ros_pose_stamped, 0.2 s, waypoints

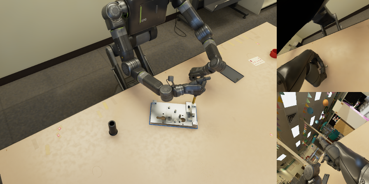R 590 11 218, -23 97 12, 97 21 16, 0, tips 67 94 79, 21 34 70, 5 29 66, -11 26 61, -27 39 74. L 447 119 2, 0 0 -100, 88 48 0, 0, tips 17 -38 106, 19 -52 108, 7 -44 68, -10 -41 60, -21 -40 55. Base. Camera 1072 -720 1057, -54 35 -77, 54 84 0
right_pose: {position: {x: 0.5898, y: 0.0106, z: 0.2181}, orientation: {x: -0.370, y: -0.552, z: -0.510, w: 0.546}}
right_gripper: {position: 0.0000}
right_thumb: {thumb_x: 0.0666, thumb_y: 0.0943, thumb_z: 0.0794}
right_index: {index_x: 0.0212, index_y: 0.0341, index_z: 0.0701}
right_middle: {middle_x: 0.0048, middle_y: 0.0291, middle_z: 0.0655}
right_ring: {ring_x: -0.0109, ring_y: 0.0255, ring_z: 0.0610}
right_little: {little_x: -0.0274, little_y: 0.0388, little_z: 0.0735}
left_pose: {position: {x: 0.4471, y: 0.1193, z: 0.0020}, orientation: {x: 0.510, y: 0.860, z: -0.001, w: 0.001}}
left_gripper: {position: 0.0000}
left_thumb: {thumb_x: 0.0172, thumb_y: -0.0379, thumb_z: 0.1062}
left_index: {index_x: 0.0190, index_y: -0.0515, index_z: 0.1082}
left_middle: {middle_x: 0.0068, middle_y: -0.0436, middle_z: 0.0682}
left_ring: {ring_x: -0.0100, ring_y: -0.0410, ring_z: 0.0603}
left_little: {little_x: -0.0213, little_y: -0.0399, little_z: 0.0546}
base: {forward: 0.0000, left: 0.0000, turn_left: 0.000}

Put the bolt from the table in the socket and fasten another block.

right_pose: {position: {x: 0.5895, y: 0.0104, z: 0.2186}, orientation: {x: -0.371, y: -0.554, z: -0.509, w: 0.545}}
right_thumb: {thumb_x: 0.0643, thumb_y: 0.0956, thumb_z: 0.0800}
right_index: {index_x: 0.0214, index_y: 0.0349, index_z: 0.0662}
right_middle: {middle_x: 0.0049, middle_y: 0.0324, middle_z: 0.0588}
right_ring: {ring_x: -0.0109, ring_y: 0.0278, ring_z: 0.0554}
right_little: {little_x: -0.0276, little_y: 0.0393, little_z: 0.0710}
left_pose: {position: {x: 0.4477, y: 0.1194, z: 0.0107}, orientation: {x: 0.510, y: 0.860, z: -0.001, w: 0.001}}
left_gripper: {position: 0.0004}
left_thumb: {thumb_x: 0.0174, thumb_y: -0.0399, thumb_z: 0.1047}
left_index: {index_x: 0.0191, index_y: -0.0484, index_z: 0.1062}
left_middle: {middle_x: 0.0068, middle_y: -0.0436, middle_z: 0.0692}
left_ring: {ring_x: -0.0100, ring_y: -0.0410, ring_z: 0.0613}
left_little: {little_x: -0.0213, little_y: -0.0399, little_z: 0.0556}
